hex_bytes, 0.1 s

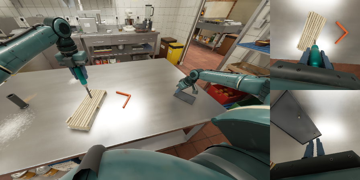R 343 489 529, -15 94 29, -89 0 -46, 11. L -276 259 391, 0 100 1, 100 0 9, 35. Base. Head -21 42. Camera 531, 0 67 74, 100 0 0

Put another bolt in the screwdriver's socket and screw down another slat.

80D80784081B801856E66800800800800800800FFF800800800800800
